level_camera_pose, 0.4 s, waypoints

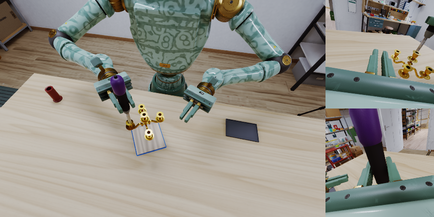R -110 391 280, 53 0 -85, -85 -1 -53, 29. L 79 475 291, -60 10 -79, -80 0 61, 10. Base. Camera 690, 0 82 57, 100 0 0
R472598320553500415415499447029 L520619323440510421420500561010 B500500500

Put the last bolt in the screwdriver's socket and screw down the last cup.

R471598320553500415415500447001
